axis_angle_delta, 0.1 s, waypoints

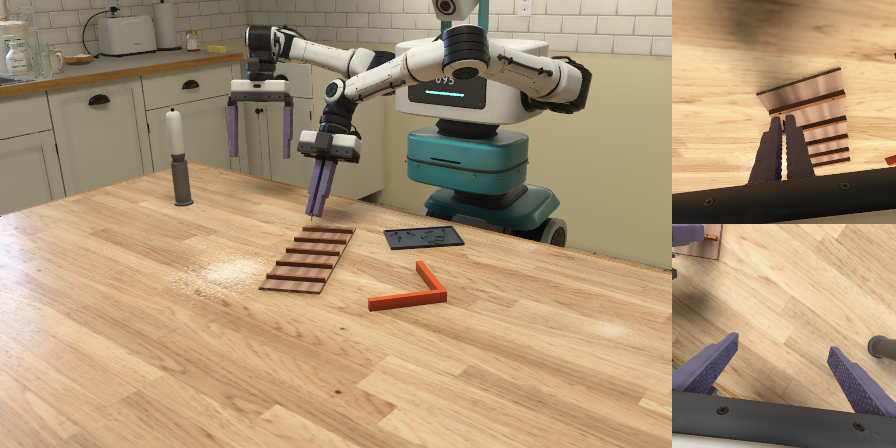R 424 -328 889, 21 11 -97, 46 -89 0, 117. L 490 -102 811, 54 12 -84, -25 97 -3, 6. Base. Camera 1455 799 1275, -71 -62 -35, -65 76 -3

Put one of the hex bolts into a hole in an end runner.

right position: 0.0 0.0 0.0; rotation: 0.83 -0.55 -0.02 0.5
left position: 0.1 -0.5 -0.7; rotation: 0.67 -0.45 -0.59 2.1; gripper: 0.5
base: 0.0 0.0 0.0
